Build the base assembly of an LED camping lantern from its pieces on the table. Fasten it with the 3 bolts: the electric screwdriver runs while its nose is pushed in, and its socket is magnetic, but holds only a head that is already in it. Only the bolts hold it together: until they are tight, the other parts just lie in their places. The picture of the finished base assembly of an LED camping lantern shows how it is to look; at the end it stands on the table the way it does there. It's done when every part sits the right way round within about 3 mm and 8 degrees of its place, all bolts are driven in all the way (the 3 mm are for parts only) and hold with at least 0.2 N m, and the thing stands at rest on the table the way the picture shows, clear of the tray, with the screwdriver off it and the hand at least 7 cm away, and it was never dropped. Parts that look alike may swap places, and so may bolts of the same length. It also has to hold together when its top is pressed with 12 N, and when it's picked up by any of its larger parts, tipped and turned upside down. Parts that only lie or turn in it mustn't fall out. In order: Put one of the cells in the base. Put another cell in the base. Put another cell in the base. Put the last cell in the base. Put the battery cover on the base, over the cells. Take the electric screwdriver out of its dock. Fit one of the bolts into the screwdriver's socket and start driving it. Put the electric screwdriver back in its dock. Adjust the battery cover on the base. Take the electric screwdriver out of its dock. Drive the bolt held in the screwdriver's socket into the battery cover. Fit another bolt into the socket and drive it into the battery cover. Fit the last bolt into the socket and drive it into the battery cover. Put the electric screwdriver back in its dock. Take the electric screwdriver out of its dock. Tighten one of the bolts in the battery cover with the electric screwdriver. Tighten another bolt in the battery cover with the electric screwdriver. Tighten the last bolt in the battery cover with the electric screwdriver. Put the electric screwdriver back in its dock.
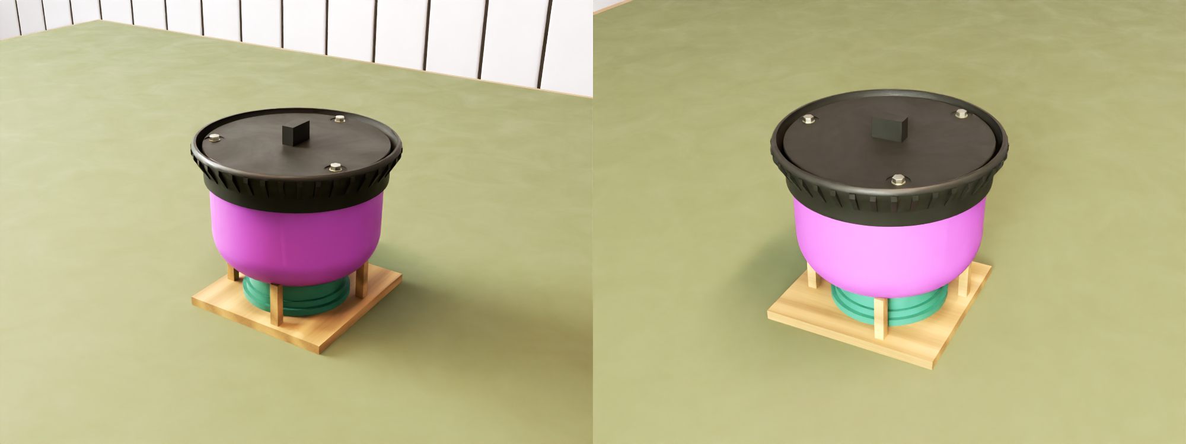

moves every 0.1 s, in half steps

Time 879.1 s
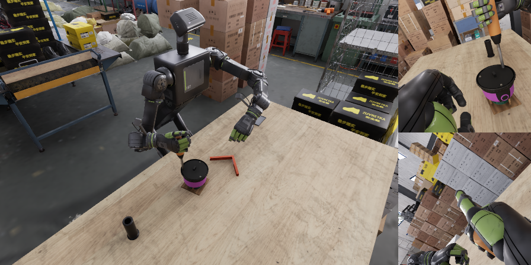C539 R489639420583488554555504416000t566595579i522547581m505543580r489540579l471550580e425695472 L537668444458591491542527587001t517465606i518441608m507457574r490460566l479461559e582641542

R476498477513500489500 L530458540
R476500477515500488500 L522474530
R476502477515500488500 L515488518
R476502477515500488500 L507494508
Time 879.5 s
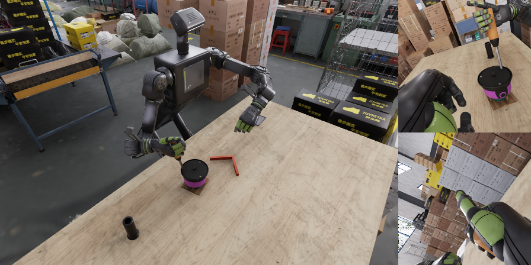C539 R483638415581474552555507417000t566595579i522547581m505543580r489540579l471550580e427695472 L542662450458591491542527587001t517465606i518441608m507457574r490460566l479461559e586638547

R477504479515500488500
R478506481515500488500
R484506485512500491500
R493502494507500495500
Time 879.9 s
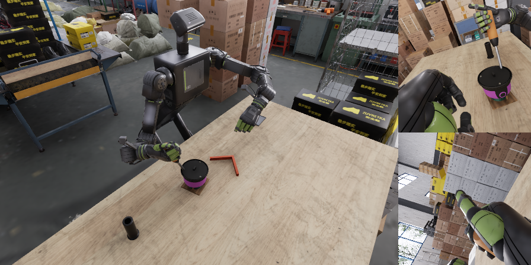C539 R479639410579463549556510418000t566595579i522547581m505543580r489540579l471550580e428696472 L542662450458590492542527587001t517465606i518441608m507457574r490460566l479461559e586638547

R500494500
R501486504
R500480500
R493472494498504501500
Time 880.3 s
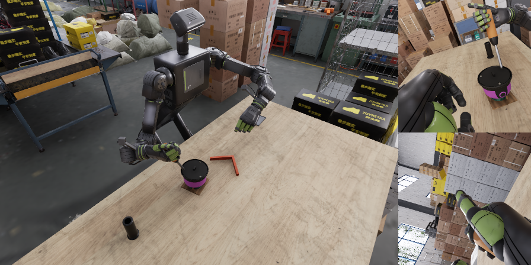C539 R478637409579461548556511418000t566595579i522547581m505543580r489540579l471550580e428695471 L542662450458590492542527587001t517465606i518441608m507457574r490460566l479461559e586638547

R483470478495512504500
R470474460491522510500
R459478443490528512500
R454480430489530515500
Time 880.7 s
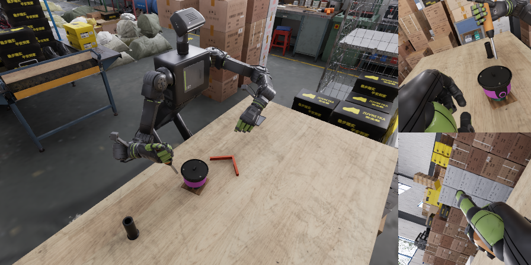C539 R473633399587468539543509410000t566595579i522547581m505543580r489540579l471550580e424691466 L542662450458590492542527587001t517465606i518441608m507457574r490460566l479461559e586638547

R452482424489532515500
R451486427489532515500
R450490429491532516500
R451494433492532518500 L500498504
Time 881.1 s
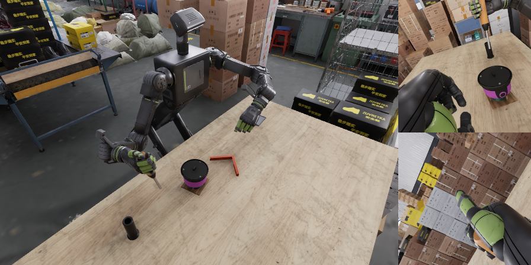C539 R462631382596480519521506402000t566595579i522547581m505543580r489540579l471550580e418685459 L542662450458590492542527587001t517465606i518441608m507457574r490460566l479461559e586638548

R452496435492534518500
R451500433492534518500
R453506432494534517500
R458512433494532517500
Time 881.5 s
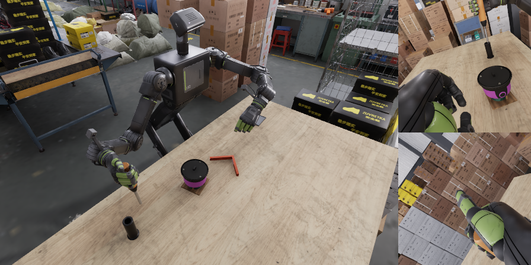C539 R452633366600493496496501400000t566595579i522547581m505543580r489540579l471550580e414680455 L542662450458590492542527587001t517465606i518441608m507457574r490460566l479461559e586638548

R466516444495528515500
R476518460496522512500
R485516478499514509500
R493504494500506504500
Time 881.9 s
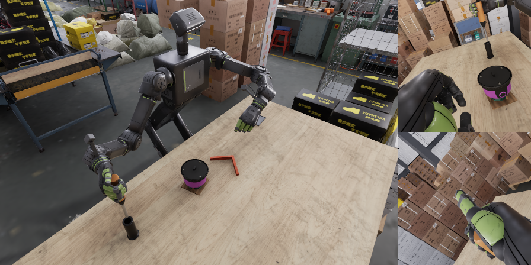C539 R446638355598501481481498402000t566595579i522547581m505543580r489540579l471550580e414678453 L542663450458590492542527587001t517465606i518441608m507457574r490460566l479461559e586638548

R499498503
hold
hold
hold
R498500501
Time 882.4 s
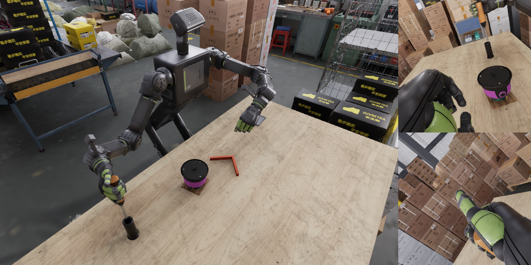C539 R446638355598501480480498402000t566595579i522547581m505543580r489540579l471550580e414678454 L542662450458590492542527587001t517465606i518441608m507457574r490460566l479461559e586638548

R494506496503500501500
R494506496
hold
hold
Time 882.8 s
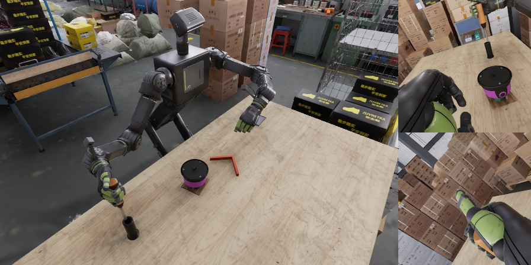C539 R445640353598501480480499402000t566595579i522547581m505543580r489540579l471550580e414678453 L542662450458590492542527587001t517465606i518441608m507457574r490460566l479461559e586638548

R500494504
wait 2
R499498503
R500504504
R501506504
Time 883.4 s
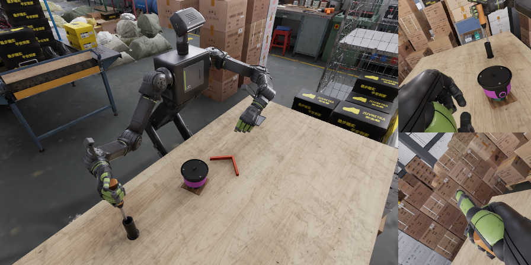C539 R445641354598501480480499402000t566595579i522547581m505543580r489540579l471550580e414678453 L542662450458590492542527587001t517465606i518441608m507457574r490460566l479461559e586638548

R501506504
R501506504
R500510504l500499499
R499494503
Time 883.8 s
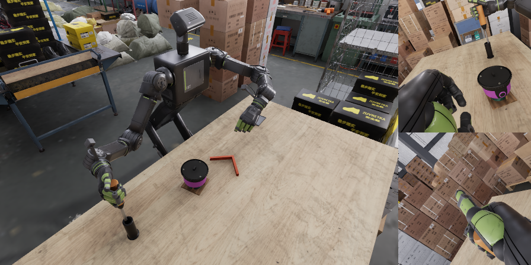C539 R445642354598502480480498402000t566595579i522547581m505543580r489540579l471550580e414679454 L542662451458590492542527587001t517465606i518441608m507457574r490460566l479461559e586638548

hold
R501496502m500500495
hold
hold
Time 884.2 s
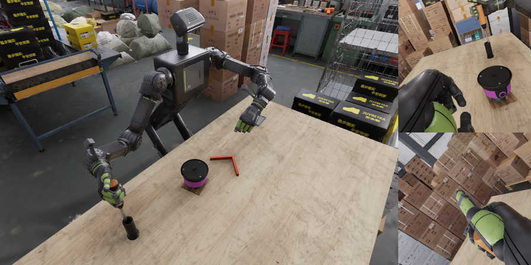C539 R445641353598502480480499402000t566595579i522547581m505543580r489540579l471549580e414678454 L542663450458591492542527587001t517465606i518441608m507457574r490460566l479461559e586638548

hold
R499490503
R499482503
R500476504
